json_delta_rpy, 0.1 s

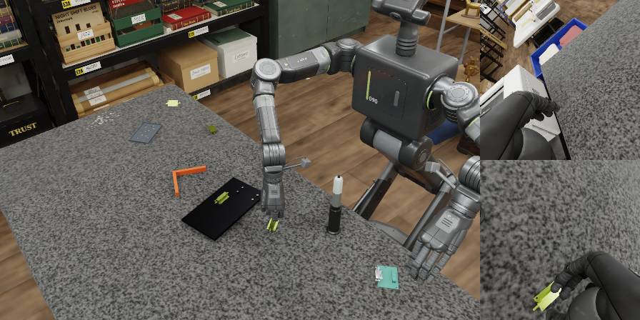R 503 -51 77, -24 -37 -90, 53 72 -44, 20, tips 15 29 124, 23 64 126, 6 64 125, -10 40 66, -21 39 60. L 509 479 315, -1 0 -100, -100 0 1, 96, tips 15 12 123, 21 -106 124, 4 -106 125, -13 -107 122, -28 -104 102. Base. Camera 1225 799 1155, -45 -65 -61, -80 60 -5

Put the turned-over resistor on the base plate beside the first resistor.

{"right": {"position": {"x": -0.2, "y": -0.5, "z": 0.2}, "rotation": {"roll": 0.7, "pitch": -0.7, "yaw": -4.0}}}
